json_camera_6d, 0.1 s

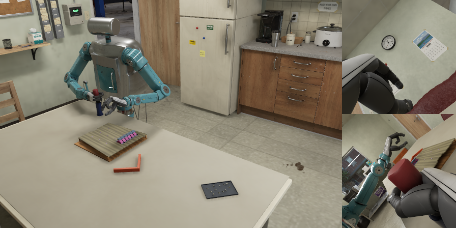R -466 -127 2073, 100 -5 8, 10 50 -86, 0, tips 34 62 103, 20 38 70, 6 38 71. L -381 -15 1686, -55 73 -41, 32 63 70, 14, tips 15 -26 124, 15 -68 125, 7 -44 74. Base. Camera 899, -3 -90 -43
{"right": {"position": [-0.466, -0.127, 2.073], "rotation": [-0.006, -0.866, -0.500, 0.099, 0.497, -0.862], "gripper": 0.000, "thumb": [0.034, 0.062, 0.103], "index": [0.020, 0.038, 0.070], "middle": [0.006, 0.038, 0.071]}, "left": {"position": [-0.381, -0.015, 1.686], "rotation": [-0.773, -0.252, 0.583, 0.323, 0.634, 0.702], "gripper": 0.014, "thumb": [0.015, -0.026, 0.124], "index": [0.015, -0.068, 0.125], "middle": [0.007, -0.044, 0.074]}, "base": [0.000, 0.000, 0.000]}

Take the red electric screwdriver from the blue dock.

{"right": {"position": [-0.470, -0.126, 2.072], "rotation": [-0.003, -0.866, -0.500, 0.094, 0.498, -0.862], "gripper": 0.000, "thumb": [0.034, 0.064, 0.103], "index": [0.021, 0.046, 0.059], "middle": [0.006, 0.040, 0.062]}, "left": {"position": [-0.382, -0.015, 1.685], "rotation": [-0.773, -0.251, 0.583, 0.324, 0.634, 0.702], "gripper": 0.014, "thumb": [0.015, -0.027, 0.124], "index": [0.015, -0.068, 0.125], "middle": [0.006, -0.044, 0.074]}, "base": [0.000, 0.000, 0.000]}
